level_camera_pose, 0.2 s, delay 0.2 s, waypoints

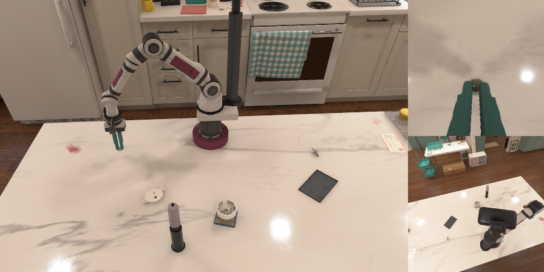R -393 910 1021, -3 100 -3, -100 -3 -6, 9. Camera 964, -1 64 77, 100 2 0
R402728505497600497400497494009

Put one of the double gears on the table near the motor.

R410713489494598482404490475000
